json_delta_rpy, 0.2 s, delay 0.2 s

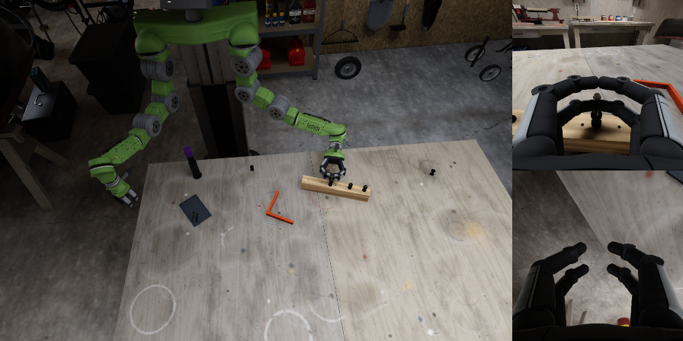R 560 -370 137, 0 -1 -100, 50 87 -1, 28, tips 18 -22 147, 18 22 147, -18 22 147, -18 -22 147. L 512 535 123, 96 -26 -14, -26 -97 0, 0, tips 18 7 130, 18 -5 130, -18 -8 130, -18 7 130. Base. Camera 1278 241 1286, -59 -3 -81, 4 100 -7

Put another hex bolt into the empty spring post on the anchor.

{"left": {"position": {"x": -2.9, "y": 0.8, "z": -5.9}, "rotation": {"roll": -0.6, "pitch": -2.1, "yaw": 0.0}}}
